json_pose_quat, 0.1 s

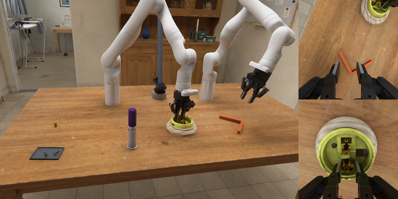R 410 6 70, 0 0 -100, 24 -97 0, 27. L 501 314 200, -3 -34 -94, -92 -36 16, 36. Camera 1357 -371 578, -90 20 -39, 20 98 4
{"right": {"position": [0.410, 0.006, 0.070], "rotation": [0.001, 0.993, 0.119, 0.001], "gripper": 0.027}, "left": {"position": [0.501, 0.314, 0.200], "rotation": [0.150, 0.820, -0.546, 0.082], "gripper": 0.036}}

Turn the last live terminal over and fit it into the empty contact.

{"right": {"position": [0.410, 0.006, 0.073]}, "left": {"position": [0.501, 0.315, 0.200], "rotation": [0.151, 0.820, -0.546, 0.081]}}
